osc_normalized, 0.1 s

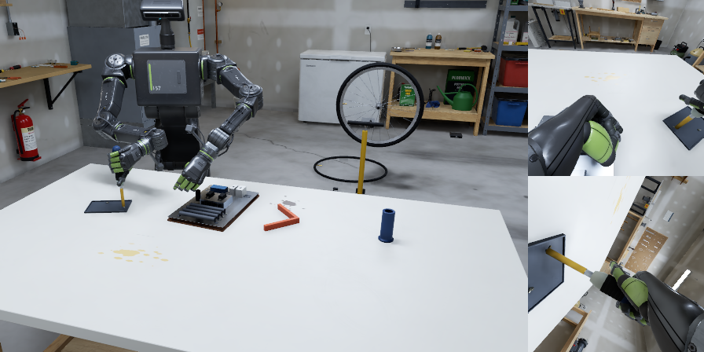R 599 -158 912, 11 -96 -26, 99 13 -5, 0, tips 65 96 78, 21 30 70, 5 29 61, -11 28 55, -27 37 70. L 638 96 857, -17 -62 -77, -98 15 10, 0, tips 21 -44 80, 17 -47 124, 6 -44 74, -10 -40 66, -22 -38 60. Base. Camera 2139 340 1476, -93 4 -36, 4 100 0

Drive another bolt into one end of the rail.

[0.021, 0.000, 0.002, -0.003, 0.000, 0.063, 0.99, 0.000, 0.000, 0.000, 0.000, 0.000, 0.000, 0.000, 0.000, 0.000, 0.000, 0.000, 0.000, 0.000, 0.000, 0.000, 0.000, 0.000, 0.000, 0.000, 0.000, 0.000, 1.00, 0.000, 0.000, 0.000, 0.000, 0.000, 0.000, 0.000, 0.000, 0.000, 0.000, 0.000, 0.000, 0.000, 0.000, 0.000, 0.000, 0.000, 0.000]
